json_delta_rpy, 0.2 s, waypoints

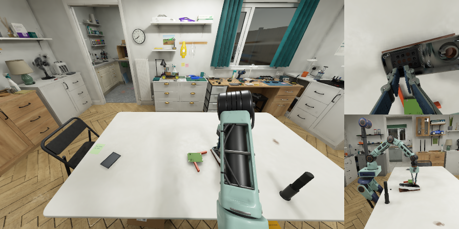R 574 -196 82, 0 1 -100, -98 -22 0, 15. Base. Head 1 33. Camera 9 136 725, 84 1 -54, 1 -100 0

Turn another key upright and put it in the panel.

{"arm": {"position": {"x": 5.1, "y": -9.9, "z": -15.0}, "rotation": {"roll": -0.4, "pitch": -0.3, "yaw": -1.1}, "grip": 0.07}, "base": {"forward": 0.0, "left": -0.5, "turn_left": 0.0}, "head": {"pan": 0.0, "tilt": -0.1}}
